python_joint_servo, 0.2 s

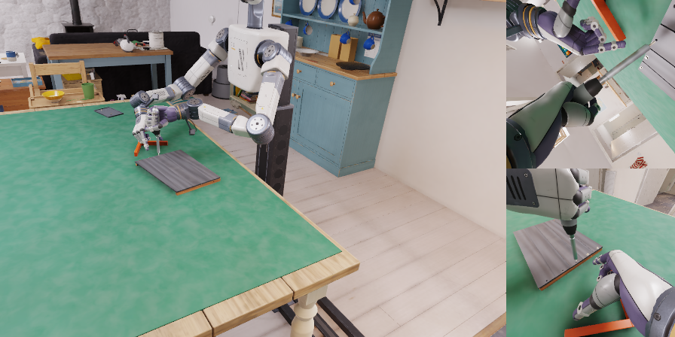R joints 37 17 -41 74 72 -63 -4, 556 10 43, -39 43 -82, 76 65 -2, 72, tips 15 -12 123, 15 106 124, 6 44 74, -10 40 66, -21 38 59. L joints 36 34 -65 110 -30 -58 -12, 617 126 172, 86 49 -11, -48 87 11, 0, tips 35 -64 103, 20 -38 68, 5 -37 67, -10 -33 62, -22 -32 59. Torso joints 698. Base. Camera 997 1510 733, -49 -74 -46, -85 52 6
right.servo_j([0.649, 0.291, -0.715, 1.295, 1.264, -1.100, -0.065])
right.gripper.move(0.072)
right.move_thumb(0.015, -0.012, 0.123)
right.move_index(0.015, 0.106, 0.124)
right.move_middle(0.006, 0.044, 0.074)
right.move_ring(-0.010, 0.040, 0.066)
right.move_little(-0.021, 0.038, 0.059)
left.servo_j([0.627, 0.599, -1.132, 1.925, -0.527, -1.012, -0.211])
left.gripper.move(0.000)
left.move_thumb(0.035, -0.064, 0.103)
left.move_index(0.020, -0.038, 0.068)
left.move_middle(0.005, -0.037, 0.067)
left.move_ring(-0.010, -0.033, 0.062)
left.move_little(-0.022, -0.032, 0.059)
torso.move(0.698)
base.move(0.000, 0.000, 0.000)

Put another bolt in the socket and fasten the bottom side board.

right.servo_j([0.650, 0.291, -0.715, 1.293, 1.264, -1.099, -0.066])
right.move_index(0.015, 0.105, 0.124)
right.move_little(-0.021, 0.039, 0.058)
left.servo_j([0.624, 0.598, -1.132, 1.920, -0.526, -1.007, -0.207])
left.move_thumb(0.034, -0.066, 0.102)
left.move_index(0.022, -0.046, 0.056)
left.move_middle(0.005, -0.045, 0.057)
left.move_ring(-0.010, -0.042, 0.056)
left.move_little(-0.022, -0.042, 0.048)
